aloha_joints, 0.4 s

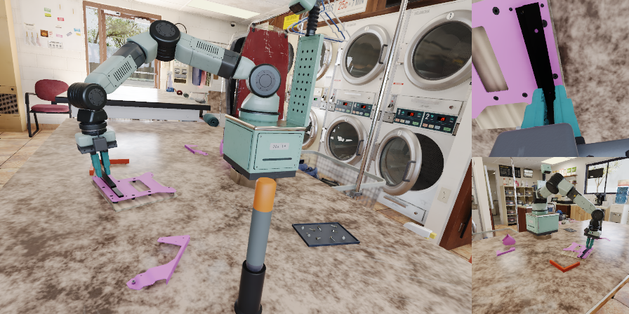R joints 21 71 45 81 -54 59 -68, 537 11 69, -12 -4 -99, 95 29 -13, 13. Camera 500 835 371, -42 -86 -28, -91 41 10
[0.363, 1.241, 0.780, 1.413, -0.950, 1.031, -1.182, 0.14]

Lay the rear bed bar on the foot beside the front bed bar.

[0.344, 1.282, 0.766, 1.382, -0.962, 1.016, -1.200, 0.00]
